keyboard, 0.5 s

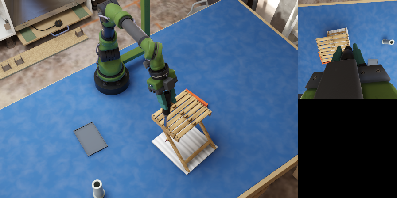R 73 1227 869, 25 92 -30, -73 -2 -68, 32. Camera 1605, 0 81 59, 100 0 0

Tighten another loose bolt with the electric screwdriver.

> f5 s1 x32
